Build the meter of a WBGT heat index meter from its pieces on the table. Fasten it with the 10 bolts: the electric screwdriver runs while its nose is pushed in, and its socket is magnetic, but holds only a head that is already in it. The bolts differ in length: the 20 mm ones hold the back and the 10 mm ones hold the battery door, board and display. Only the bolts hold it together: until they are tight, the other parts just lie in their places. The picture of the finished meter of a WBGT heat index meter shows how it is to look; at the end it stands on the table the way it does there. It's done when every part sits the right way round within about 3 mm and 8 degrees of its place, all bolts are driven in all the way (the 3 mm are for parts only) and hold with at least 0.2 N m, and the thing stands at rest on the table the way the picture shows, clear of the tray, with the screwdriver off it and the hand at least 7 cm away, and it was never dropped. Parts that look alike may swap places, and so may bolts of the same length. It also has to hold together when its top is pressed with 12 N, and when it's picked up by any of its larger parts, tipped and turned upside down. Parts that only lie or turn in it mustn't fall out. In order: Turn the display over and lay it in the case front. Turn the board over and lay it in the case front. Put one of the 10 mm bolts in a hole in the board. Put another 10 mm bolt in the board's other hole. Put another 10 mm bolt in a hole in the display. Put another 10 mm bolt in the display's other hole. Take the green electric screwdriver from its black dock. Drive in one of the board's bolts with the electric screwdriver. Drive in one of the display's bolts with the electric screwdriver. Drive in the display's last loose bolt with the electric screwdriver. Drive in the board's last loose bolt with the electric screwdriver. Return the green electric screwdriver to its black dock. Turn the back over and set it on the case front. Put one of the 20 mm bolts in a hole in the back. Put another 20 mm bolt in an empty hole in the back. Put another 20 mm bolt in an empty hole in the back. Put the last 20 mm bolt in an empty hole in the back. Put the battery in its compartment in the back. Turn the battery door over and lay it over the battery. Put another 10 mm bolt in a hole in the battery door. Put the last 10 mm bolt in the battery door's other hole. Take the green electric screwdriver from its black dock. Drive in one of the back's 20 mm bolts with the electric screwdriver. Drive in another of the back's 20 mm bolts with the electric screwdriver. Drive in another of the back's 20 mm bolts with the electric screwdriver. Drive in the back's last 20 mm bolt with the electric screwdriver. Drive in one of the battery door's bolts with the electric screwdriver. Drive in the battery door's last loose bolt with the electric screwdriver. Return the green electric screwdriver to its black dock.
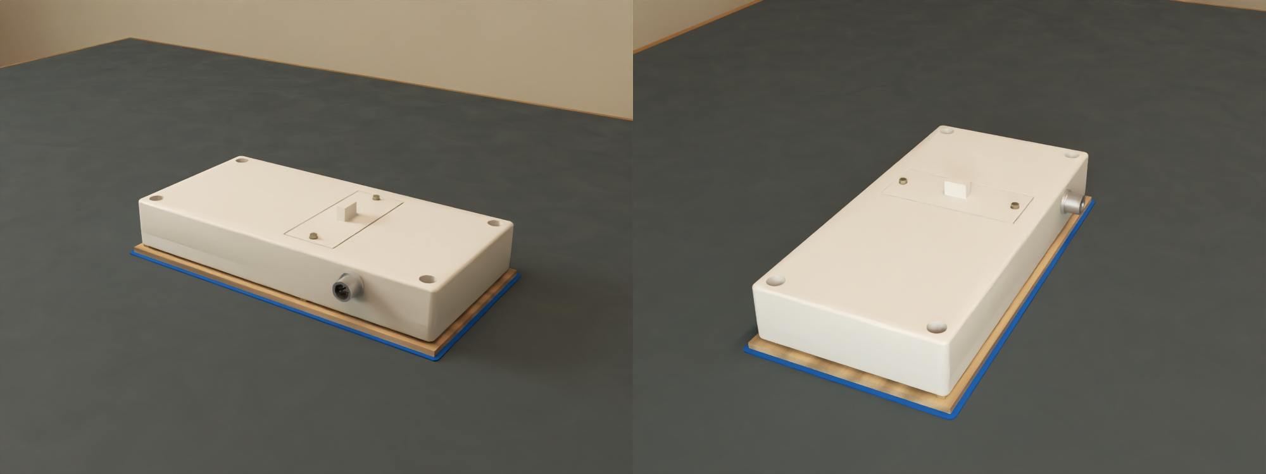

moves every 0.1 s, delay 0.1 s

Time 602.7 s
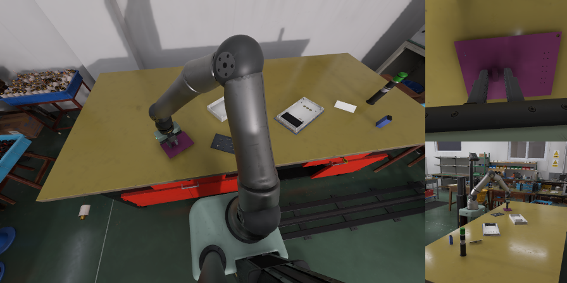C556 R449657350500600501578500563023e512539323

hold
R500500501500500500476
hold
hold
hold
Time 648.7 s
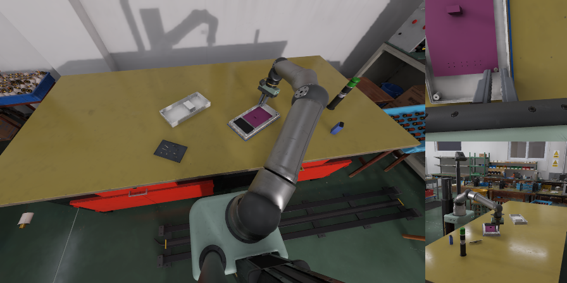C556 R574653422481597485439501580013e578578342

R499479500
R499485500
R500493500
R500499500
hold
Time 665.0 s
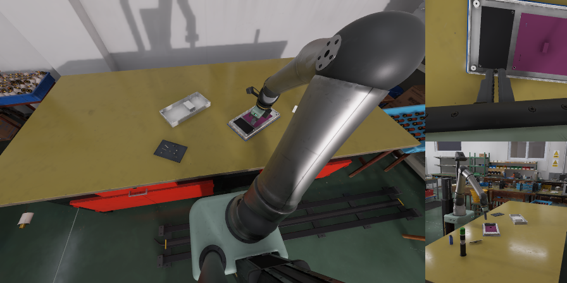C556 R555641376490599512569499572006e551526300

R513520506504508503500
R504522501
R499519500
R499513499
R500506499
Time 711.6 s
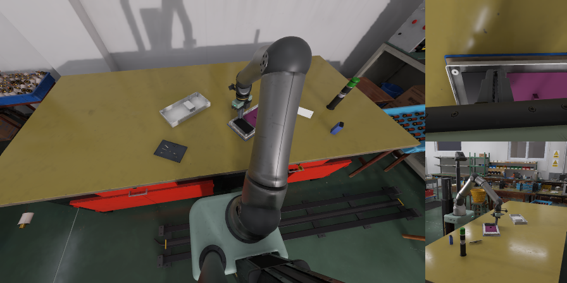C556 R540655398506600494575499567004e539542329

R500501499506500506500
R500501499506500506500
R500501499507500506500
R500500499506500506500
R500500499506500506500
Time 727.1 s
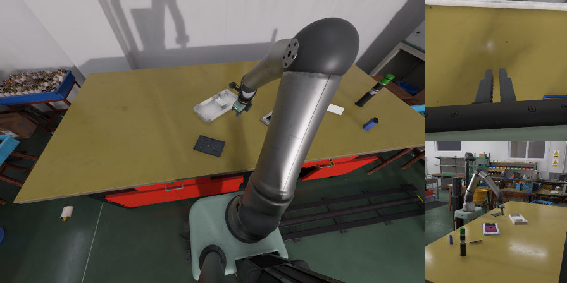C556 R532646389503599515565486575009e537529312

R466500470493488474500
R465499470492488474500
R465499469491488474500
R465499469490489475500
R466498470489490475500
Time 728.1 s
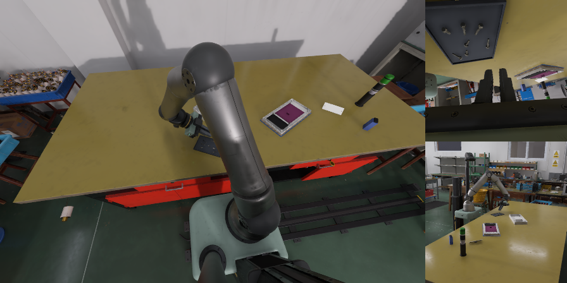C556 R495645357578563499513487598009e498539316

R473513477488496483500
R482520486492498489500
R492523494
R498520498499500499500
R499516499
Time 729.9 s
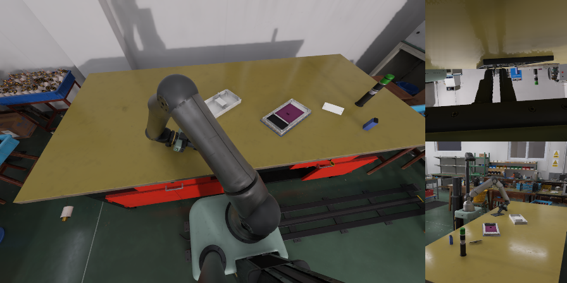C556 R485657348590544495505500600009e479558323

R500503500
hold
R500502500
R500502500
R500502500
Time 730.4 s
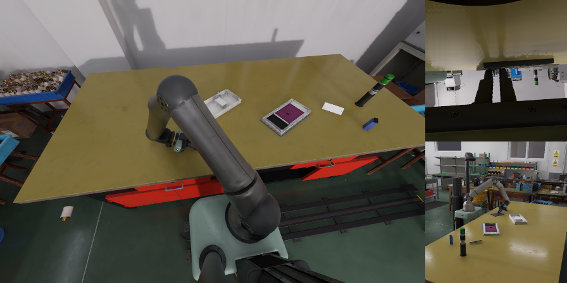C556 R485658348590544495505500600009e478559323

R500502499
R500502499
R499502500
hold
R500502500
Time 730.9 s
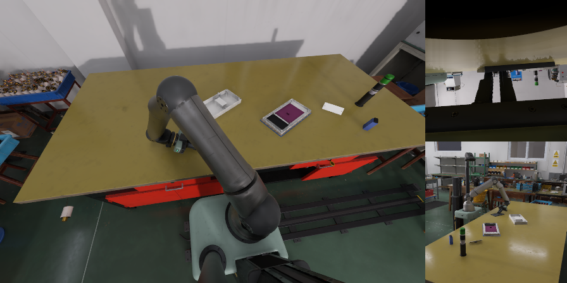C556 R484659348590544495505500600009e478559323

hold
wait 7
Re496499495
hold
hold
hold
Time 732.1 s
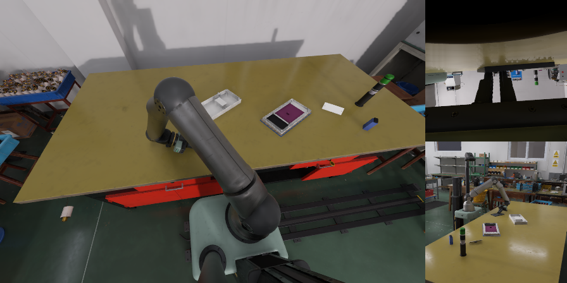C556 R484659348590543495505500600009e477559322

R500502500500500501491
R500501500
hold
hold
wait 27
R500498500
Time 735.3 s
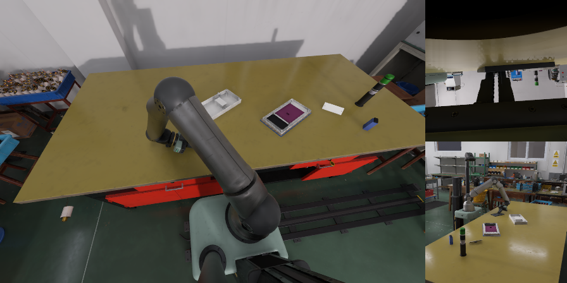C556 R484659348590544495505500600006e477559322

R501490500
R503481500500501501500
R510474501500502503500
R519474503500504506500
R532484506501508509500
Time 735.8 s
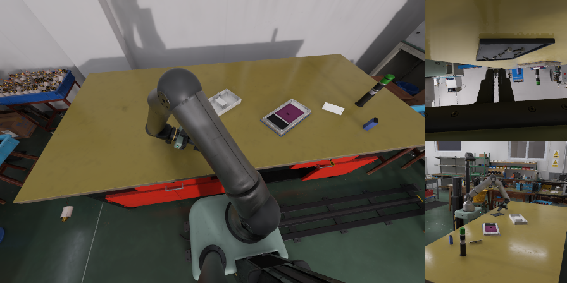C556 R489649349587549493508500600006e484549319

R542495508501510512500
R545498509502510514500
R545498510503510514500
R546498511503511514500
R547497511503511513500
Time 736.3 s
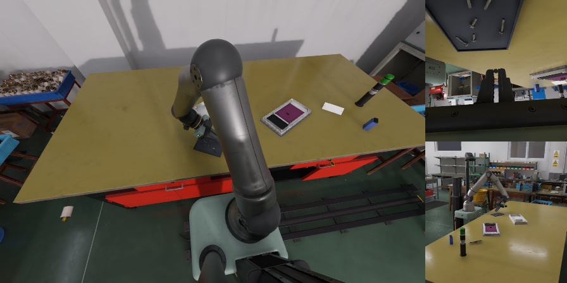C556 R513647354569569479528501596006e506537317

R546497511504510513500
R545497511505510513500
R545496510506510513500
R545496510506510513500
R545496511506510512500
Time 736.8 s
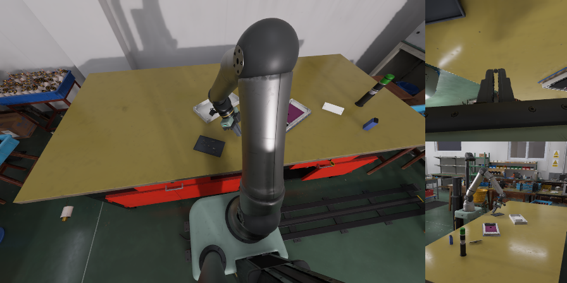C556 R536645359548584475544501590006e521530312

R546497511506510512500
R546496512507510512500
R546496513508510511500
R545497512509510511500
R545497512509511511500
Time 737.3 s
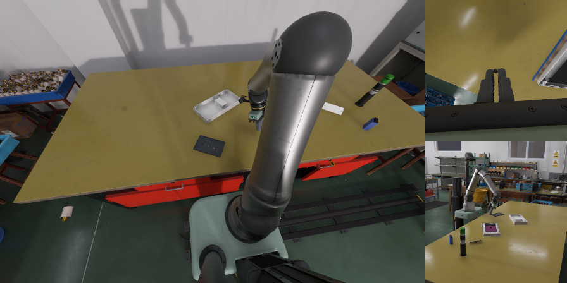C556 R562643365523595480560502580006e536528309

R546496512509511511500
R546496513509510510500
R547496513510510510500
R545499513510510509500
R540506511509508507500
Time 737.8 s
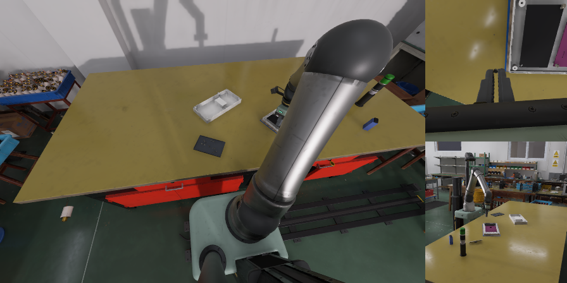C556 R587641372500600495575503566006e551530309

R530514509507506505500
R516520504504504503500
R504522501
R499519500
R499513501
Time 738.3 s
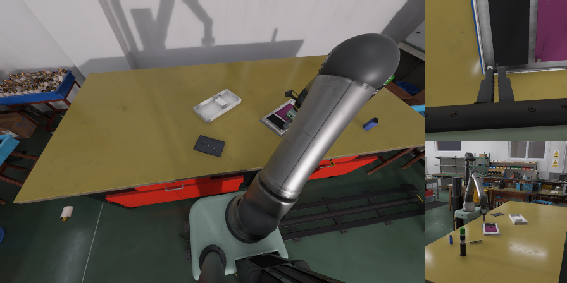C556 R598649375493600504580503560006e562535312

R500506500
hold
hold
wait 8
R500501500
R500503500
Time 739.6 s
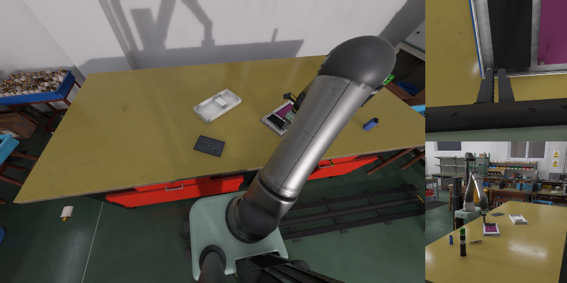C556 R598652375494600504580503560006e563536314

R500504501
R500504501
R499504500
R499503500
R500503500
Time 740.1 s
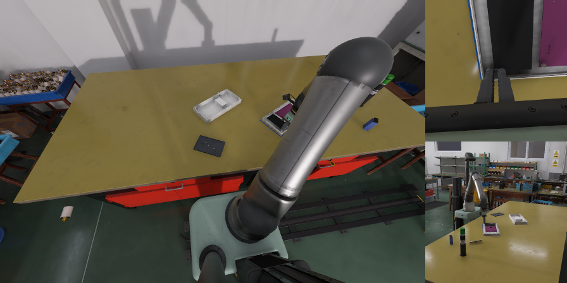C556 R598654375493600504580503560006e563537315

R500503500
R500503500
R500502501
R500503501
hold
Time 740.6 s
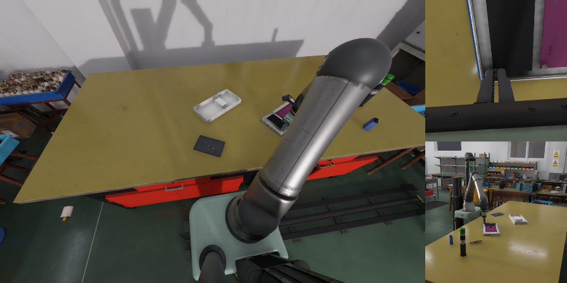C556 R598655375494600504580503560006e564538316

R499503501
hold
hold
hold
hold
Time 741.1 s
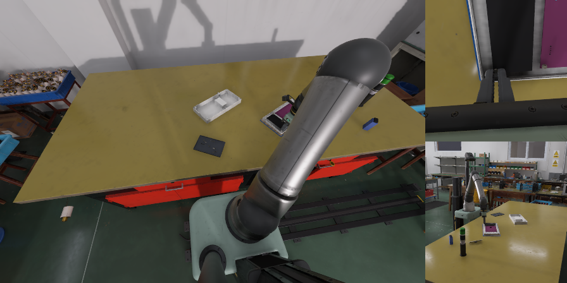C556 R598655376494600504580503560006e564538316

hold
hold
hold
hold
hold
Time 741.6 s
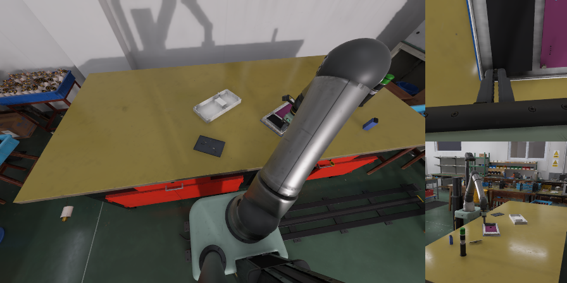C556 R598655376494600504580503560006e564538316

hold
hold
Re507501497
hold
hold
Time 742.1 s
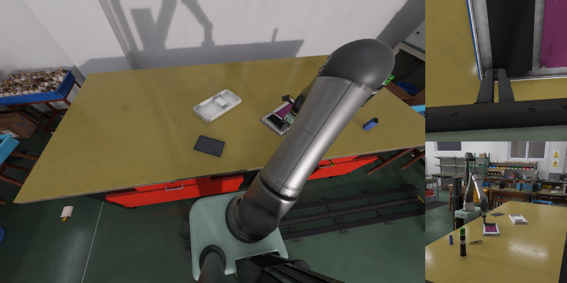C556 R598655376494600504580503560006e565538315

R500503500
hold
hold
R500502500
R499502501
R498502502
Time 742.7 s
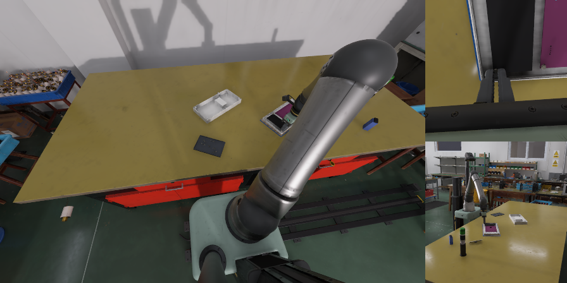C556 R598655375493600504580503560006e565538315

hold
hold
hold
R499502501
hold
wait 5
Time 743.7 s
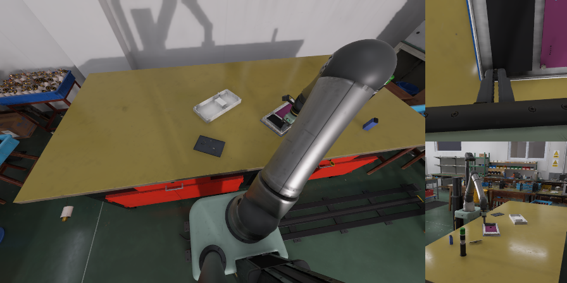C556 R598655376494600504580503560006e565538315

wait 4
R499501500
hold
R500501500
R500501500500500500514
R500501500500500500507
hold
hold
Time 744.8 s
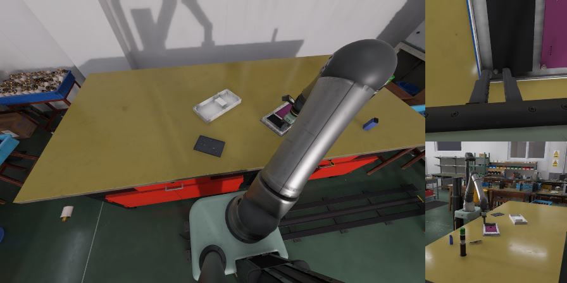C556 R598655375494600504580503560020e565538315

hold
hold
hold
hold
R500499500
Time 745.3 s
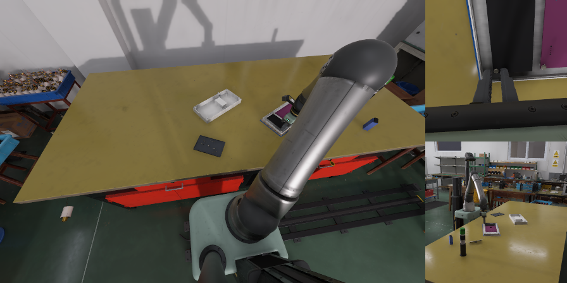C556 R598655375494600504580503560013e565538315

R499496500
R499492500
R499488500
R500484500
R500480500
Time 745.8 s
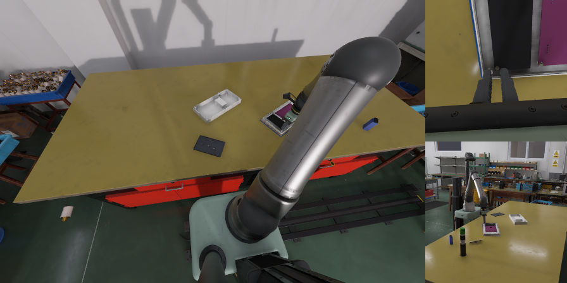C556 R598650375494600504580503560013e564536312

R500481500
R500489500
hold
hold
hold
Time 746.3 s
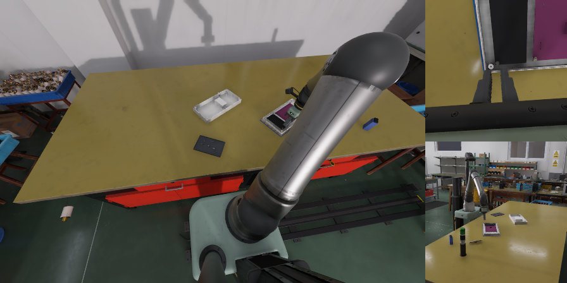C556 R598645375494600504580503560013e562534310

hold
hold
hold
hold
hold
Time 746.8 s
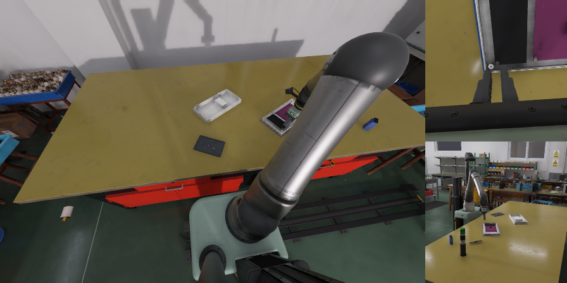C556 R598645375494600504580503560013e562534310

hold
hold
hold
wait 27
R500496500
R500490500
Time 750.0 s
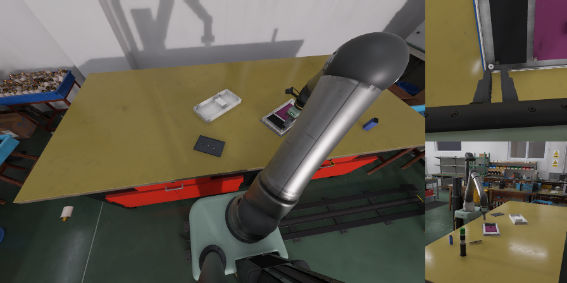C556 R598645375494600504580503560013e562534310

R500482500
R500477500
R500477500
R500481500
R500489500
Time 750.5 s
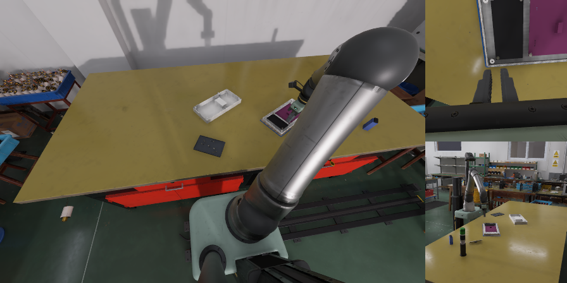C556 R598635375494600504580503560013e560531307

R500496500
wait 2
R500500500
hold
B500497500
B500492500
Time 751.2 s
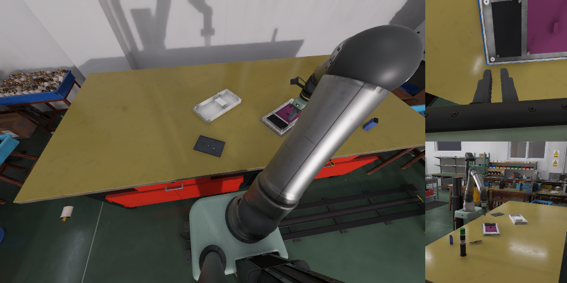C556 R598632375494600504580503560013e559530305

B500485500
B500477500
B500469500
B499463499
B499457499
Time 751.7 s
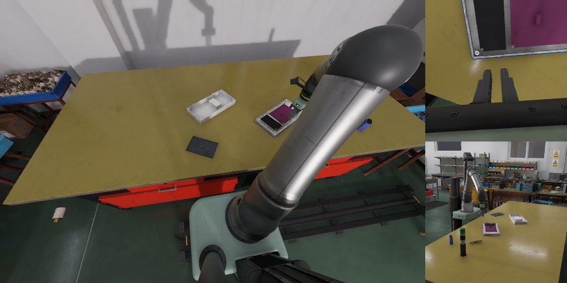C556 R598632375494600504580503560013e557530305

B500451500
B500446500
B499442499
B499438499
B499434499
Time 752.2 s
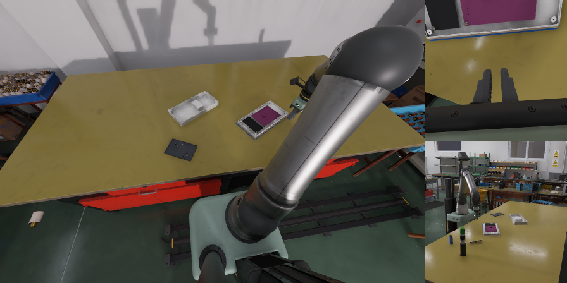C556 R598632375494600504580503560013e556530305

B499432500
B500431500
B500430499
B499429499
B499429499
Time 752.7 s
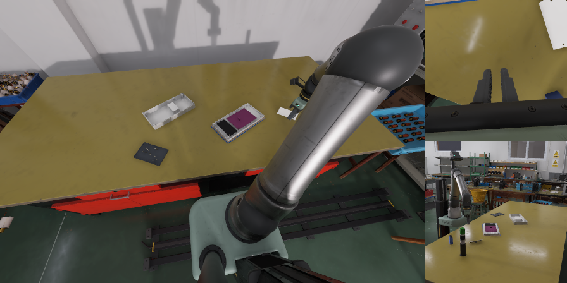C556 R598632375494600504580503560013e555530305

B499431499
B499434500
B500436500
B500440499
B500444499
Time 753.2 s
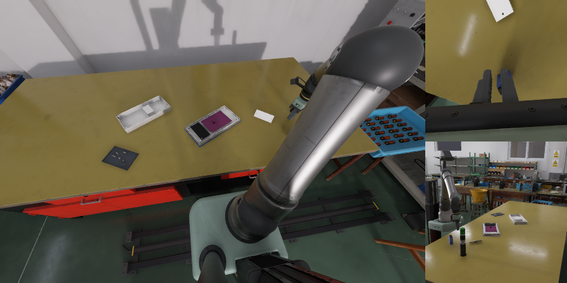C556 R598633375494600504580503560013e559530305

B500449500
B499454500
B499461499
B500467499
B500474500
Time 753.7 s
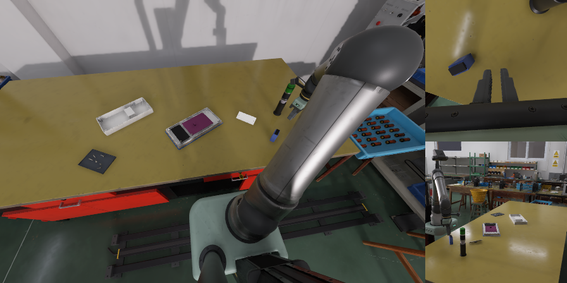C556 R598632375494600504580503560013e557530305

B500481500
B500488500
hold
hold
hold
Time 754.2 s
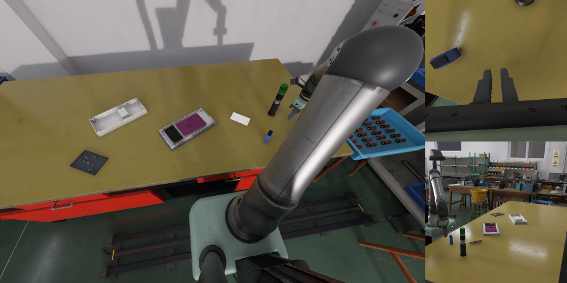C556 R598632375494600504580503560013e559530305

hold
hold
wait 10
R500498501500501500540
R499492507500503500540
R498485515499505499537
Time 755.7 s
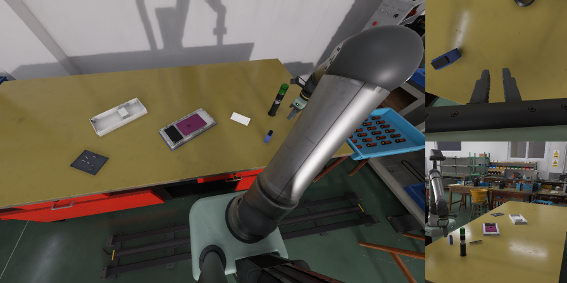C556 R598632376494600504580503559034e559530306

R497478522498508499500
R496473526499511499500
R495470529499512499500
R494468531499512499500
R494468531498512499500
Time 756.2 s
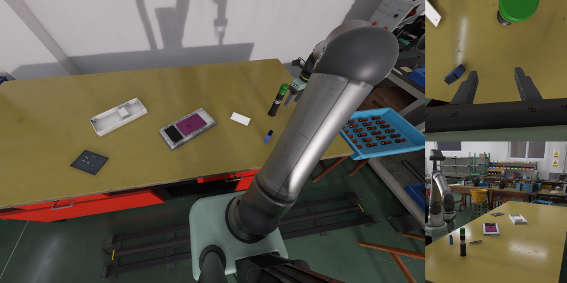C556 R596618389496600502590502544055e557532310

R495468530498513498500
R495469530499513498500
R494473529499512499500
R496486527499510499500
R497501523500508499500
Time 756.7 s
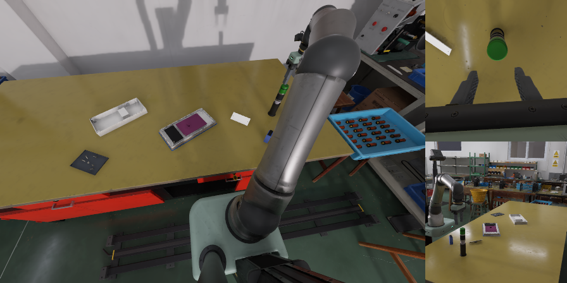C556 R593601406499600500598501522055e555539321

R498512514500505499500
R499516505
R500512501
hold
hold
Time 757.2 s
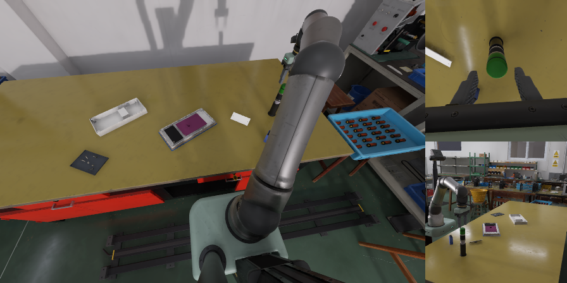C556 R592607411501600500599500515055e556544327

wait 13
R500503500
R500511500
R501519500499500501500
R501523500
R501524500
